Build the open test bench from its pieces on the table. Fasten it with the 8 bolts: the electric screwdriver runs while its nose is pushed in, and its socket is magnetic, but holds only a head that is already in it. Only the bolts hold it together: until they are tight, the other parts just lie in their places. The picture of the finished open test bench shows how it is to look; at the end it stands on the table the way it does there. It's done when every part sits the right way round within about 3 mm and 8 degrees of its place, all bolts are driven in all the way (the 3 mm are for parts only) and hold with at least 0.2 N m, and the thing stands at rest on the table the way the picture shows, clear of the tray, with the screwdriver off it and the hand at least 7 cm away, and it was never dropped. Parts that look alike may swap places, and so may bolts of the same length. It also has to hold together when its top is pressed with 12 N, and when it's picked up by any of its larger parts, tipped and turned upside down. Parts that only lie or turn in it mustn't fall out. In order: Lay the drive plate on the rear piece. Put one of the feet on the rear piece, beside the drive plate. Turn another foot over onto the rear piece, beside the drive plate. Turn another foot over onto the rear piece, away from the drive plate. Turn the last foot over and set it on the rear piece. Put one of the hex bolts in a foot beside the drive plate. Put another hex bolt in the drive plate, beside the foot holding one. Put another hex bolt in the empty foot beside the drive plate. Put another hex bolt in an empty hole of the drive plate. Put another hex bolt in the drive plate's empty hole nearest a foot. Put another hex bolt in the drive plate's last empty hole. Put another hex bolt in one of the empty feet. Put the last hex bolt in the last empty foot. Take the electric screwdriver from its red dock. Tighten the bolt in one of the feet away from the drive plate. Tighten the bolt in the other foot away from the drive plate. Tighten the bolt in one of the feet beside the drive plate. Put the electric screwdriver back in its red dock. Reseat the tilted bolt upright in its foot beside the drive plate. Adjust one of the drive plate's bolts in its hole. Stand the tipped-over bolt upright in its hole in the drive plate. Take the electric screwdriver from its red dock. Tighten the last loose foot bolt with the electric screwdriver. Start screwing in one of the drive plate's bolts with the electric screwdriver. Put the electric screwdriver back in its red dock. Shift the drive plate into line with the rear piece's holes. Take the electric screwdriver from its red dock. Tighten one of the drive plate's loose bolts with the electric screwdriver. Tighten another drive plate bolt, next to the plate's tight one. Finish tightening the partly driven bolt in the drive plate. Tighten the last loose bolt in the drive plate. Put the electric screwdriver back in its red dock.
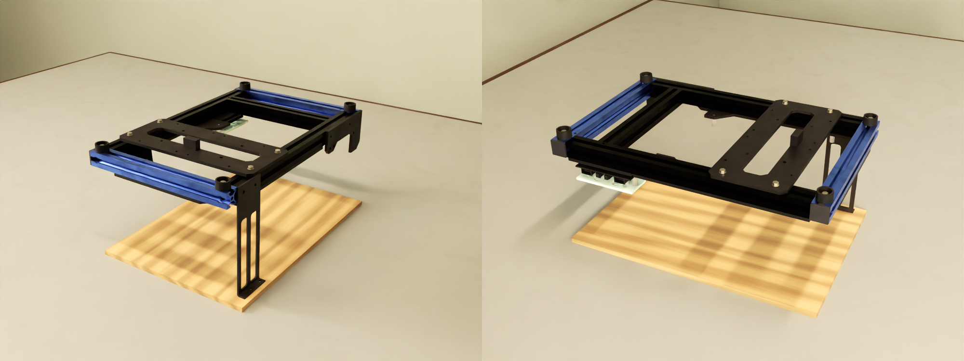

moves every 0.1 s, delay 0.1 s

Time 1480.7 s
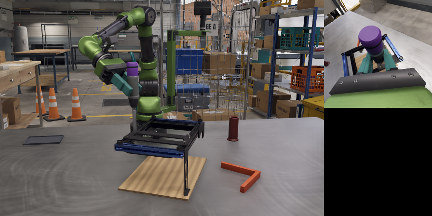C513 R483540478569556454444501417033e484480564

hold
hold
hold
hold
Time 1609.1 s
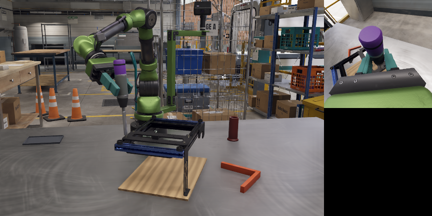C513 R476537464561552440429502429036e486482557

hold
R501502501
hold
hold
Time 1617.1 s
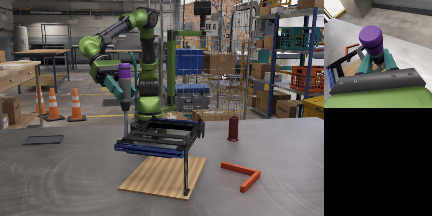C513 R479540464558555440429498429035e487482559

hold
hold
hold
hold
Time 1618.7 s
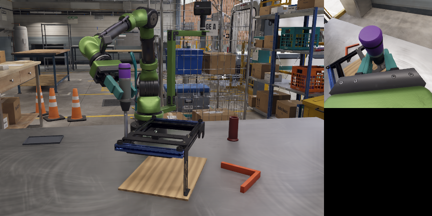C513 R479540464558555440429498429035e487482559

hold
hold
hold
hold
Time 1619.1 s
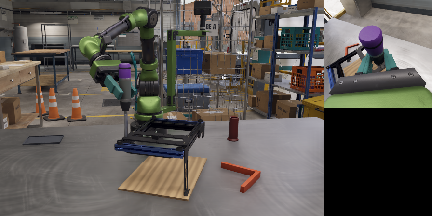C513 R479540464558555440429498429035e487482559

hold
hold
hold
R501507500
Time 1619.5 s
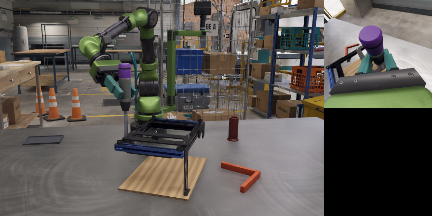C513 R479540464558555440429498429035e487482559

R501505500
R500502499
R500499499
R499499499
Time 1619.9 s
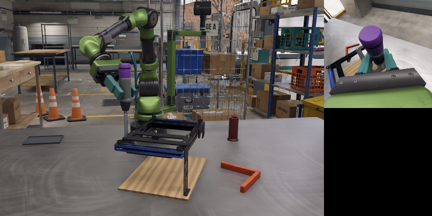C513 R479539464558556441429498429035e487482559

R499498500
R499497500
R500495500
hold
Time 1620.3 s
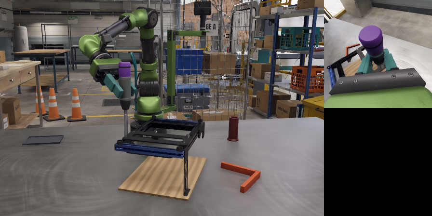C513 R479539464558556441429498429035e487482559

R499495500500500500500
hold
hold
hold
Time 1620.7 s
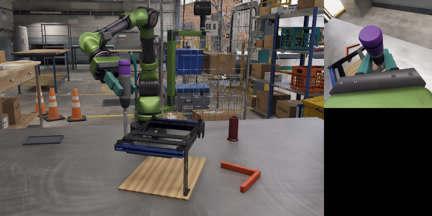C513 R479538464558556441429498429035e487481559

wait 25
R500498500
R500497500
R501496500
R501494500
R507490497500497500500
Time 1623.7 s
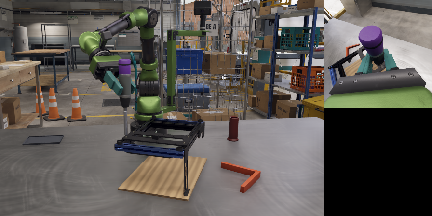C513 R479537464558556441429498429035e487481559

R516487493500494501500
R530491488500490501500
R541495484499486501500
R545499482499485501500
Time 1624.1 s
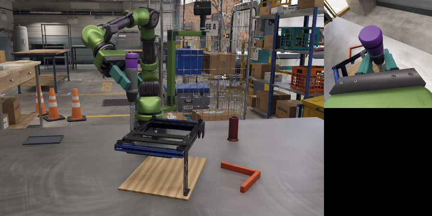C513 R486532461562557447436498423035e488482557

R546499482500485500500
R547499481500484499500
R546500481499485498500
R538500485499488498500
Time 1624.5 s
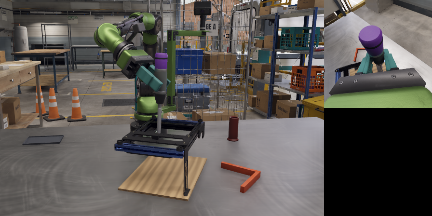C513 R507532453573558463457498410035e492488546

R527500491500492498500
R515502495500495499500
R507505497
hold
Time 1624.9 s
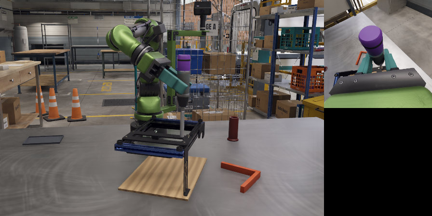C513 R520533448578556474470498405035e494494538

R500501500500500499500
hold
hold
R500499500
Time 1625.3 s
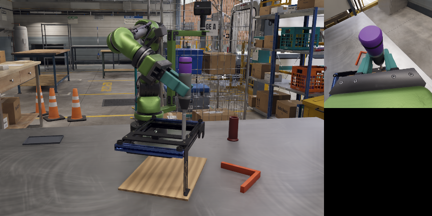C513 R520534448579556474470498405035e494495538

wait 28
R500500501
R499501503
R500502505
R501502506
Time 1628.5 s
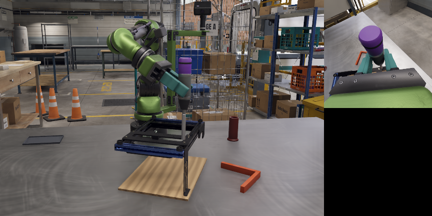C513 R520535448579556474470498405035e494494538

R501502506
R500503506
R500502505
R501501504
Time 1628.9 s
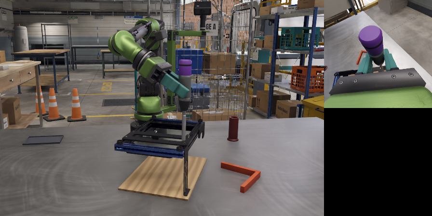C513 R521536451579556474470498405035e494493540

R501500503
R500500503
hold
hold
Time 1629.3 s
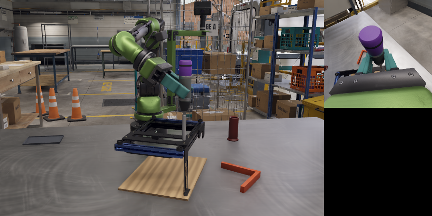C513 R521537452579556474470498405035e494492542

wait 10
R500499499
hold
R500499499
hold
hold
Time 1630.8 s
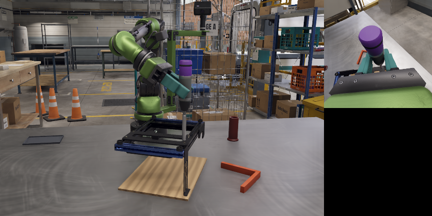C513 R521537452579556474470498405035e494492541

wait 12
R500500500
R500502500
R500503500
R499503500
R499502501
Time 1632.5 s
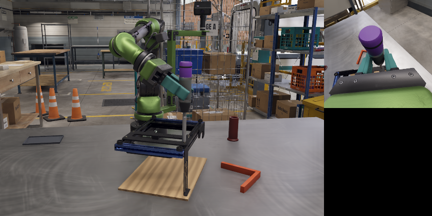C513 R521538452579556474470498405035e494492541

hold
R501500500
hold
R501500500
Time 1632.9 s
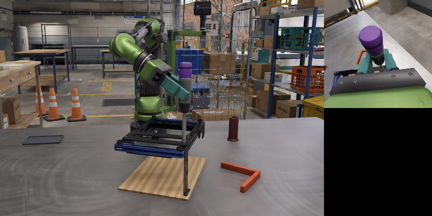C513 R521538452579556474470498405035e494492541

hold
hold
hold
hold
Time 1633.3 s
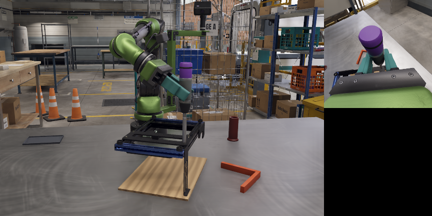C513 R521538452579556474470498405035e494492541

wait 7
R500501500
R500503500
R500506500
R500507500
R500507501
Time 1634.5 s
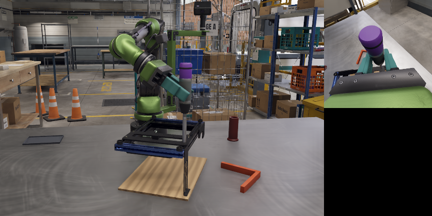C513 R521539452579555474470498405035e494492541

R500507501
R500506500
R500507500
hold
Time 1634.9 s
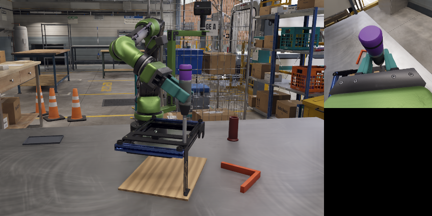C513 R521540452579555474470498405035e494492541

R500507500
hold
hold
hold
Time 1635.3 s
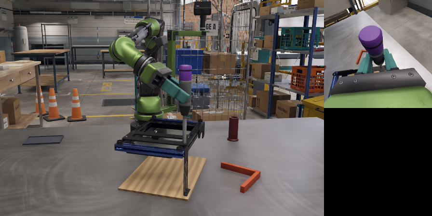C513 R521540452579555474470498405035e494492541

hold
hold
Re496499500
hold
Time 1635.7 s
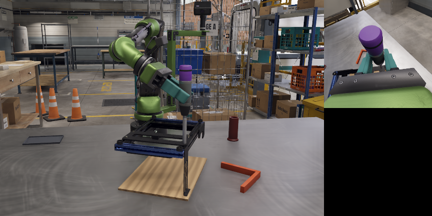C513 R521540452579555474470498404035e494492541

hold
hold
R500507500
hold
